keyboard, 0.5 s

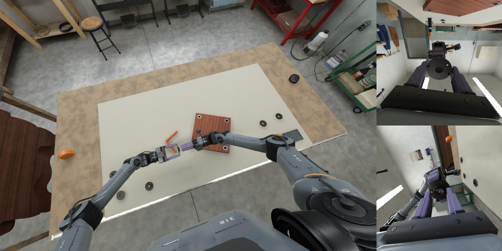R -31 789 155, -95 0 -30, 2 100 -8, 37. L -71 789 143, 95 0 30, -30 -17 94, 59. Base. Camera 1023, 0 93 36, 100 0 0

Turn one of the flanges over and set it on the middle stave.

R> a14 s5 L> x3
